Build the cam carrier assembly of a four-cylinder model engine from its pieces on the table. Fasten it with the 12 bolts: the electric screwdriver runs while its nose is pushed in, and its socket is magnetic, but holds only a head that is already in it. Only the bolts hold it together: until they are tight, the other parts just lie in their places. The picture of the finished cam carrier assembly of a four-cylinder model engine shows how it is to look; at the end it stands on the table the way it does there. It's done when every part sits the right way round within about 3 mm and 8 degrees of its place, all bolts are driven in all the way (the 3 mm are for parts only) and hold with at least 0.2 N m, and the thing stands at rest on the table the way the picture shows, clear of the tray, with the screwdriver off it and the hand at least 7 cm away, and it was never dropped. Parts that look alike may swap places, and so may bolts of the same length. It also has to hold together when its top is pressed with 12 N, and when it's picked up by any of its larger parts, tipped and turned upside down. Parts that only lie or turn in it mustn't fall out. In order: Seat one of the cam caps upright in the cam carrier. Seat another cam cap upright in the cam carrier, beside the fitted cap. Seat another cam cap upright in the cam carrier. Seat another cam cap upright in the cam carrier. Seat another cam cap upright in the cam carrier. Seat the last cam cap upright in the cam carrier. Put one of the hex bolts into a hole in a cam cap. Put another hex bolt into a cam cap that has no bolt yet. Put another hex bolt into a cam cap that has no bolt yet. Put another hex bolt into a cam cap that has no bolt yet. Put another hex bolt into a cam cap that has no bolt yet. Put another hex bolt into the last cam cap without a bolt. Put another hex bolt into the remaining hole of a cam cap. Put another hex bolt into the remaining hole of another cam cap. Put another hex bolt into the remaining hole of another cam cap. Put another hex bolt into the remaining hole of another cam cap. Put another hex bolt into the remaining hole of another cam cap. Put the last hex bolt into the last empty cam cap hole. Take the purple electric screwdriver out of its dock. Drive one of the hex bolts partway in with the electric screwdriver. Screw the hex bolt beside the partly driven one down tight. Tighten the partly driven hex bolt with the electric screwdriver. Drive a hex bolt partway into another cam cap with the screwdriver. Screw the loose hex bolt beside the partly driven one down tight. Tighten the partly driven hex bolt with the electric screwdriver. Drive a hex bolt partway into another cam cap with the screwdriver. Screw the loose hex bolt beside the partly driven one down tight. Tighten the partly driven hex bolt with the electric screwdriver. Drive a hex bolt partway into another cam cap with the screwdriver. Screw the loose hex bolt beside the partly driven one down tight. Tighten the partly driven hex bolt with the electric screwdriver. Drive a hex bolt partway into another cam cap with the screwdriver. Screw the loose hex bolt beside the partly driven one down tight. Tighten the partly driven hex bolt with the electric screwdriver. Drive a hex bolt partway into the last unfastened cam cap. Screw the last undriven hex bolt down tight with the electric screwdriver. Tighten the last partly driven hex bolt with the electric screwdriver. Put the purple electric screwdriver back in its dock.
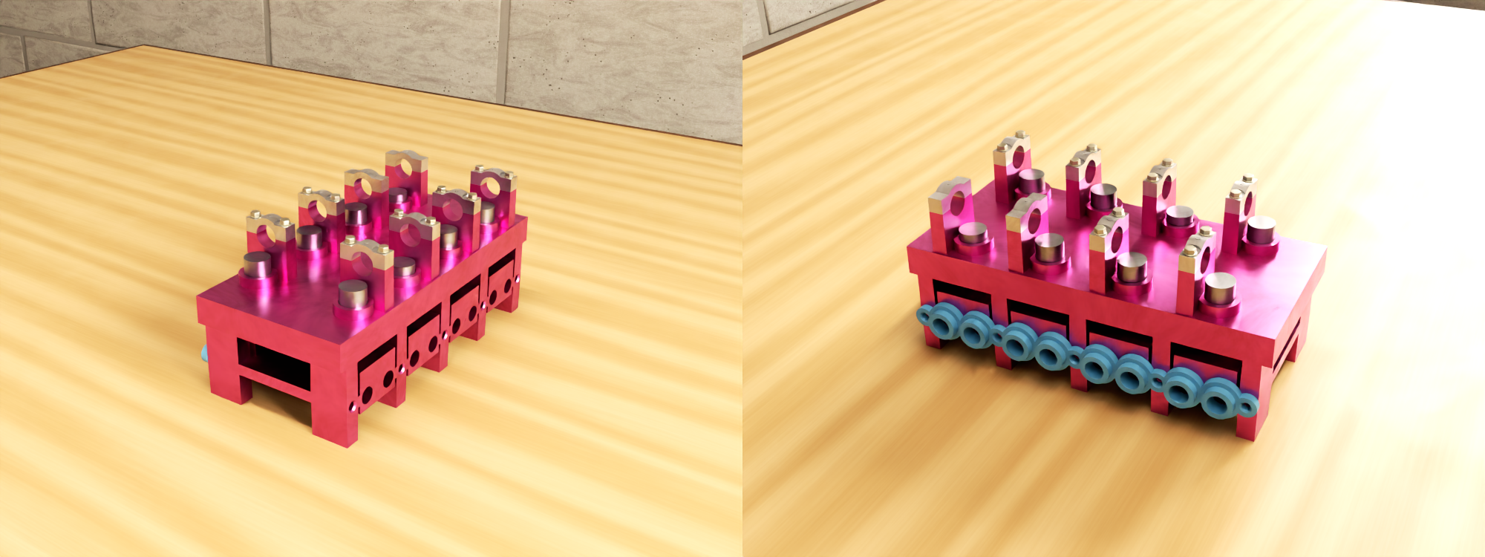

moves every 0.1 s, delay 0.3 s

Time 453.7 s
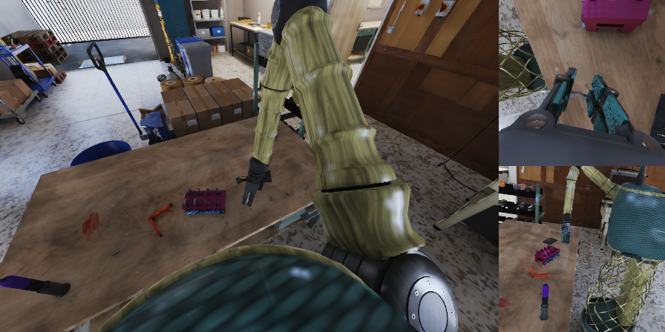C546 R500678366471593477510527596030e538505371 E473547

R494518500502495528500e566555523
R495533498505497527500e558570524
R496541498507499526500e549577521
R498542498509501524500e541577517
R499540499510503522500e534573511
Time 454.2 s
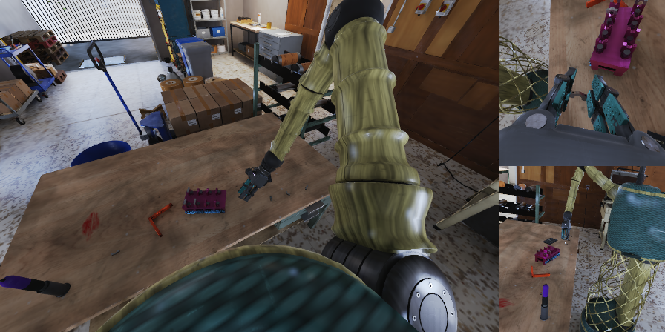C546 R496676366435568468483528594030e571525380 E473547

R499533499509504518500
R500527499507504513500e536557498
R500517500505503509500
R501512499503502506500
hold
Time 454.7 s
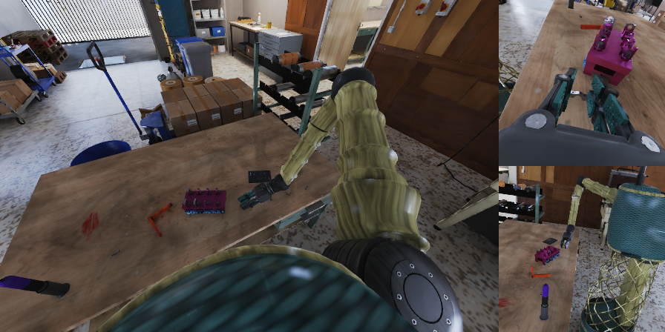C547 R495695365412543478478505597030e589560384 E473547

hold
hold
hold
hold
hold
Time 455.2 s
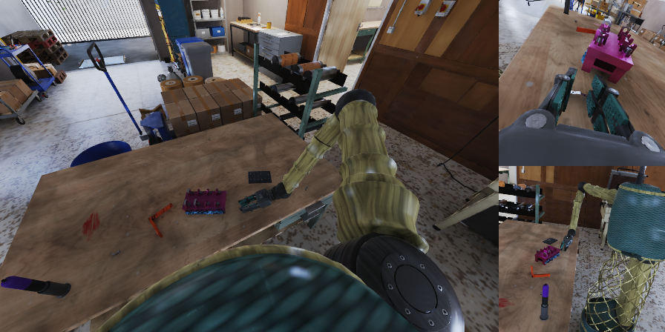C546 R495701365409537481480500598030e593568384 E473547

hold
R499501500
R499503500
R499504499
R499503499
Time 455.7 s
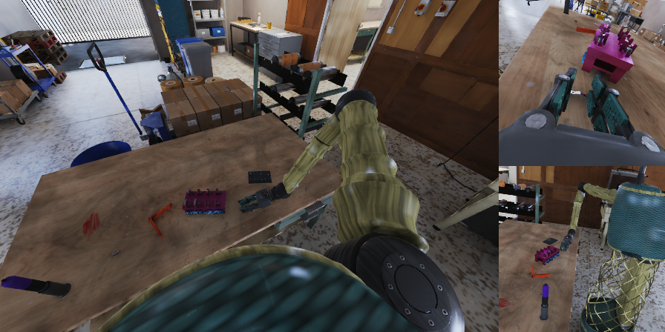C546 R495701366409537482480500598030e592568384 E473547

R499502500
R500502500
hold
R500501499
hold
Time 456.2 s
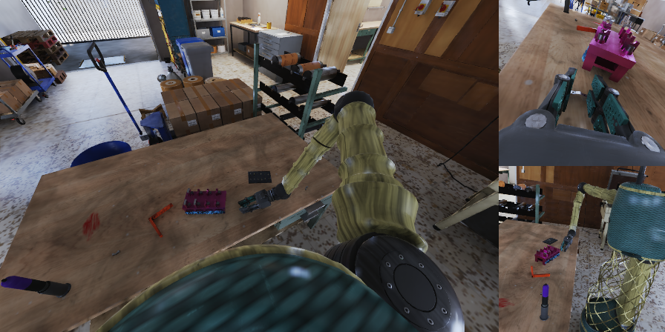C546 R495703365409537482480500598030e592570384 E473547

hold
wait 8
R500500500500500500514
hold
hold
R499499499
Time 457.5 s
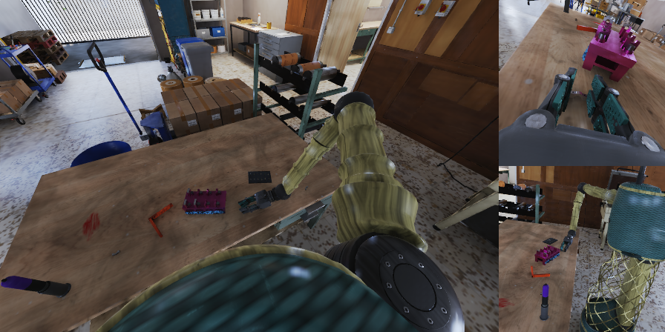C546 R495703365409537482480500598032e592570384 E473547

hold
hold
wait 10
R500499500501500497500
R500499500501500493500
R499498500502500488500
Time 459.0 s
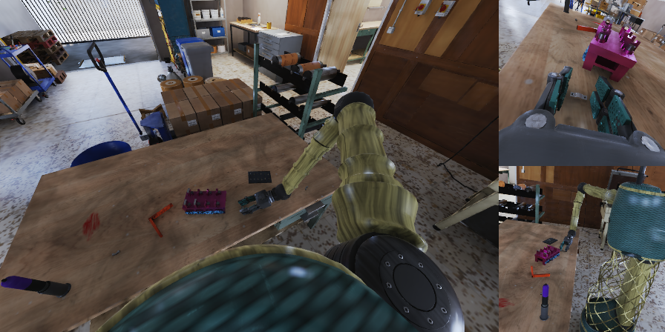C546 R495703365409537482480500598044e592570384 E473547

R498497499504500482500
R499496500505500478500
R500497500505500476500
R501498499505500476500e503480496
R499499495502499482500e484480502
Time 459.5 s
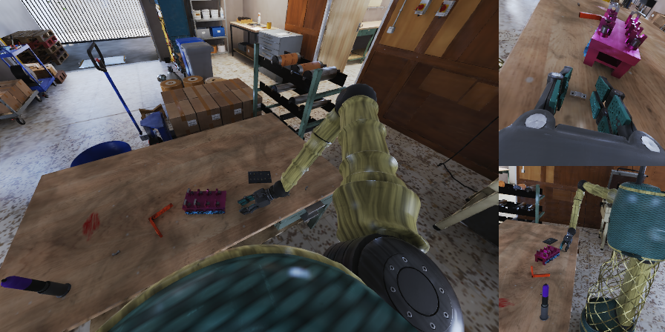C546 R495702365419556484481500598044e590558384 E473547

R498500493500499489500e450472509
R499500499501500493500e427465509
R501499504502500494500e431468505
R501499504502500494500
R502500501502500494500
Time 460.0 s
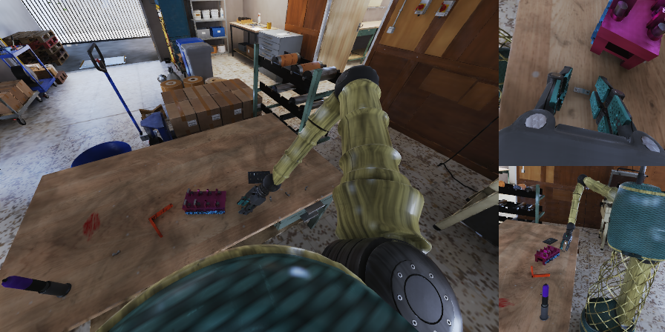C546 R495702364440579487480501598044e573545385 E473547

R501501500502500494500e475490498
R499500500501500494500
R499500500501500495500
R500499500501500495500
R501500500501500494500
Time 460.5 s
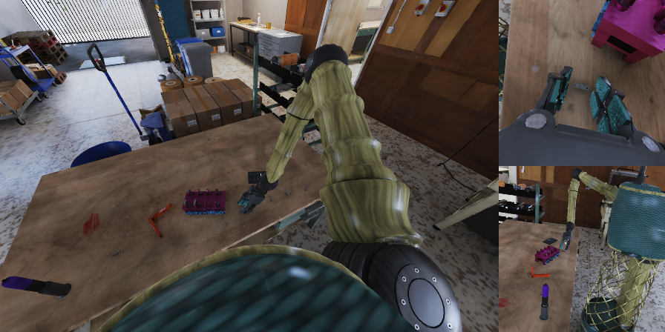C546 R496702365449585490480500598044e555536385 E473547

R500500500501500494500
R500500499502500494500
R500500499502500493500
R501502500502500489500
R502503500503500485500
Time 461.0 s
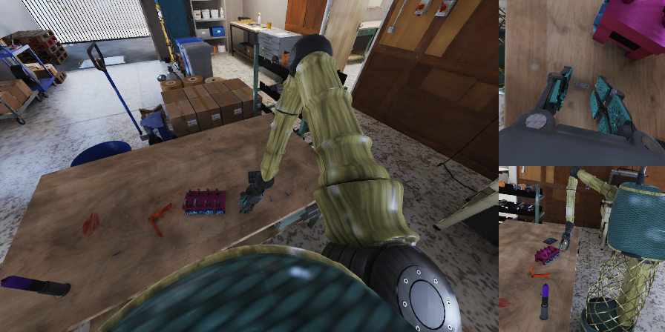C546 R496701365457590491481500598044e539531383 E473547

R501503500504500484500
R501503500504500483500
R502505500504500482500
R503506501503500483500
R502505500502500488500
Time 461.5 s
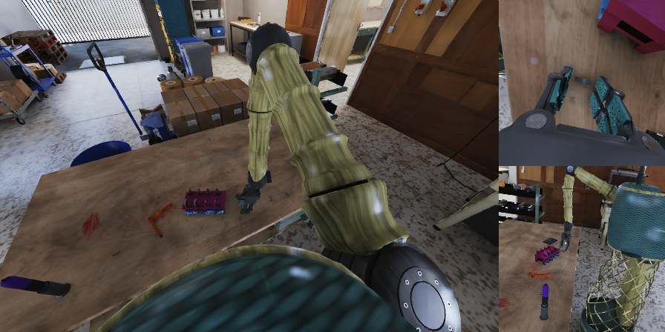C546 R497703365479598496480500598044e504526373 E473547

R502503500501500494500
R501502500501500498500
R501502501501500499489
hold
hold
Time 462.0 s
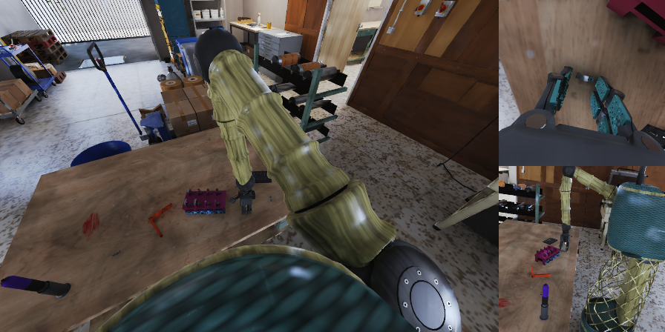C546 R498705366499600500481500598044e485528363 E473547

hold
R500500499500500500494
hold
hold
hold
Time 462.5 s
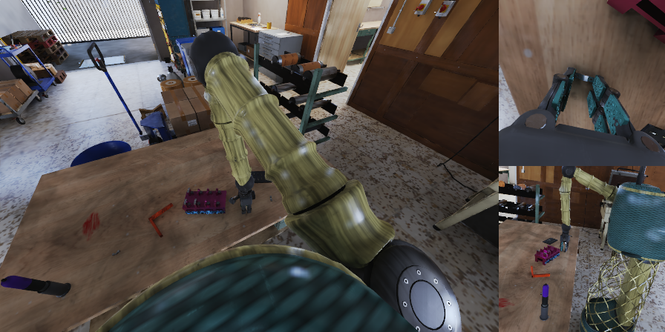C546 R498705366500600500481500598030e483528362 E473547

hold
hold
hold
hold
hold
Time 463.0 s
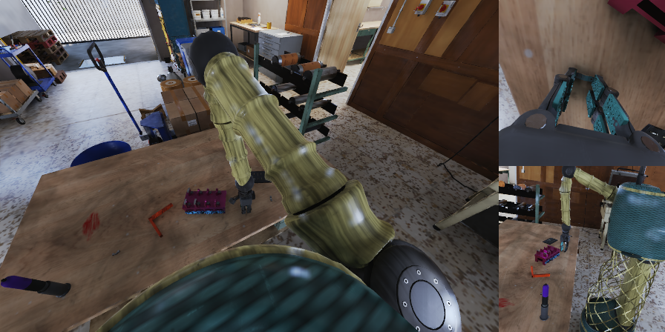C546 R498705366500600500481500598030e483528363 E473547

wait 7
R500499500
R500498500
R500495500
R498489501499500501500
R496481501499500503500
R494472502498501505500
R490465502497502506500
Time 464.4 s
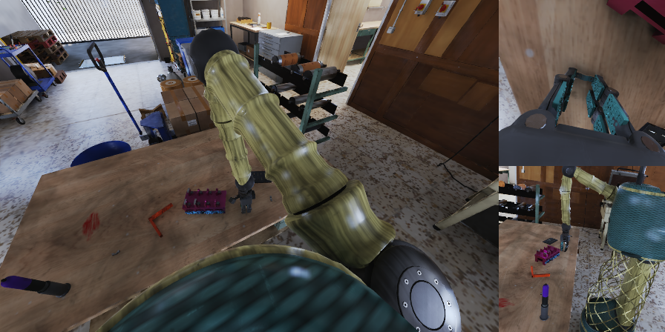C546 R498703366500600500480500598030e485526363 E473547

R488462503496502506500
R487462505495502507500
R485462505494502507500
R483461505494502506500
R478463507494502504500
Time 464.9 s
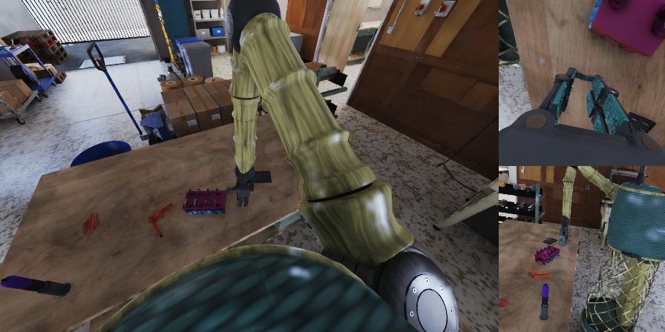C546 R493685368490599495483503599030e515509368 E473547

R470469509493501502500e557506509
R463477511494501501500
R456485512495501499500
R451491511497502497500
R449495511499502495500
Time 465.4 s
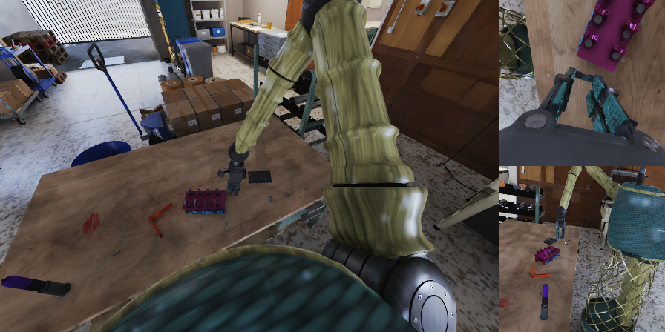C546 R479667372483597485486513598030e547507372 E473547

R449499510501502494500e448504497
R451502510504503494500
R455507508507504494500
R462513507509504495500
R470519505509503496500
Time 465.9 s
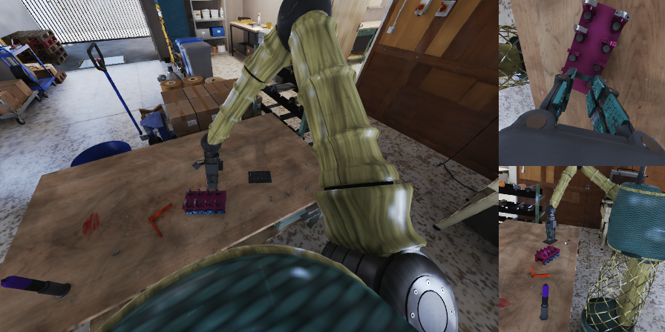C546 R453666378492598484491515598030e526511372 E473547

R479521504508503497500e445505480
R487519502506502498500
R493514501504501499500
R498508500503501499500
hold
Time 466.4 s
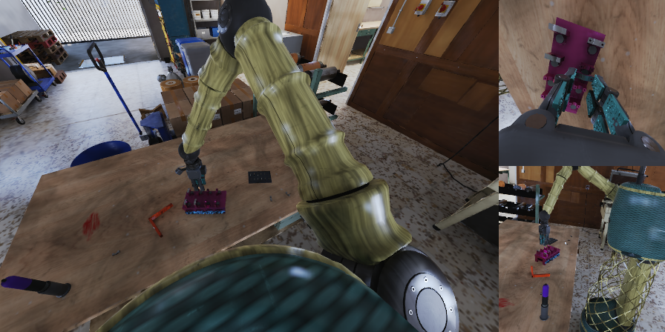C546 R438675381499600498497502600030e498514364 E473547

R500501500
hold
R500500500
hold
hold
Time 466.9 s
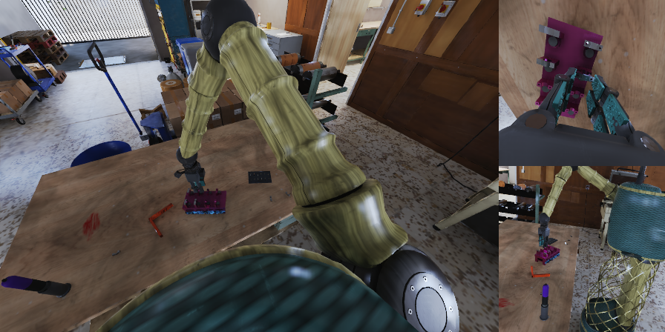C546 R437677381500600500498500600030e493515362 E473547

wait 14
R500503500
R501506500
R501507500
R501505500
R501505499
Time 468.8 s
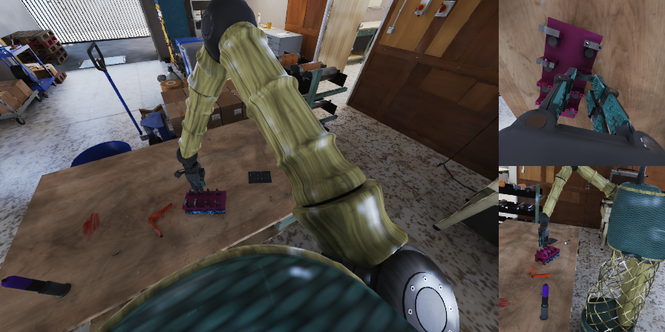C546 R437678381500600500498500600030e493516362 E473547

R500504499
R500503500
R500502500
hold
R500501500
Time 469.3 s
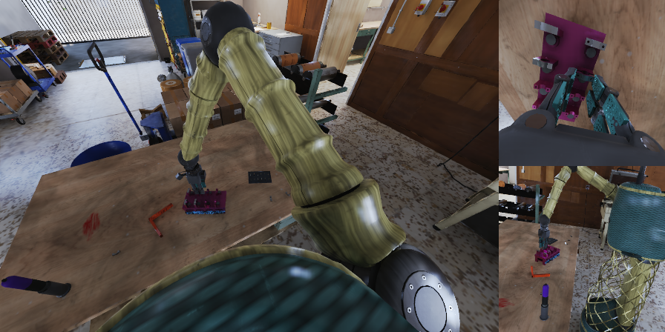C546 R438681381500600500498500600030e492517363 E473547

R500501500
R500501500
hold
R500501499
hold
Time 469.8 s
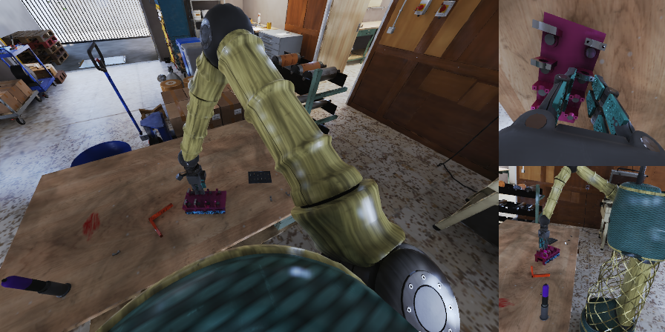C546 R438682381500600500498500600030e492518363 E473547

hold
R500501500
hold
R500500500
hold
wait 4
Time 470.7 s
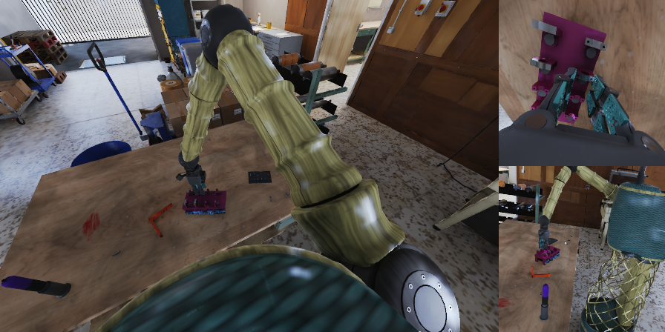C546 R438682381500600500498500600030e491518363 E473547

hold
hold
R500500500500500500515
R500500500500500500514
hold
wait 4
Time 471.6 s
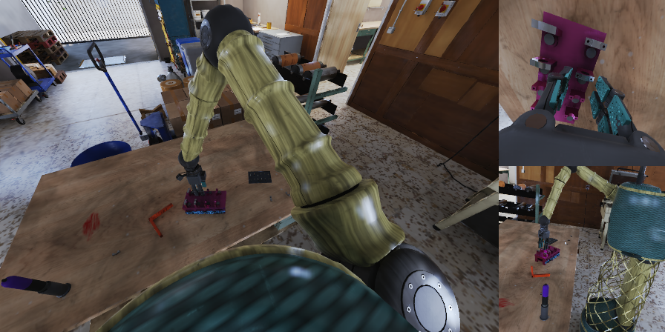C546 R438682381500600500498500600044e491518363 E473547

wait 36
R500498500
R501495500
R502490499
R503484499499499500500
R508477500499498500500
R515472500500496500500
R526472501500495500500e528474498
